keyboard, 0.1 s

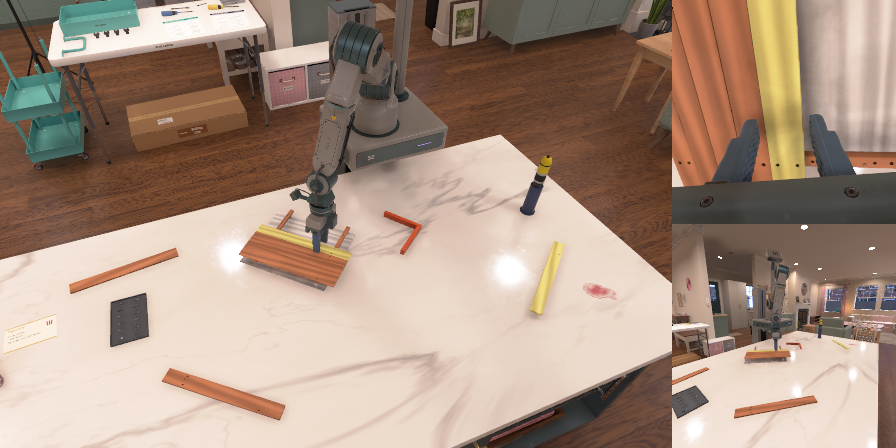R -59 994 920, -5 99 -14, 40 15 91, 41. Base. Camera 1047, -1 70 71, 100 1 0

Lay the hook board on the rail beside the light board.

> d9 r11 s1 q1
